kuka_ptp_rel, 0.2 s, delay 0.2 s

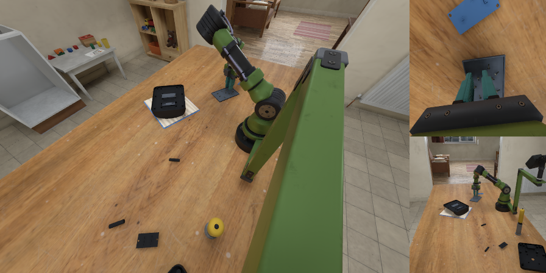R joints 0 52 -68 112 -101 -72 42, 253 -292 33, 2 4 -100, -88 47 0, 22. Camera 16 436 537, 29 -51 -81, -87 -49 0

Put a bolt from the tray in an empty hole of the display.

PTP_REL {A1 0.28, A2 0.40, A3 0.49, A4 0.08, A5 0.38, A6 0.47, A7 -0.48}
GRIP(14.8)
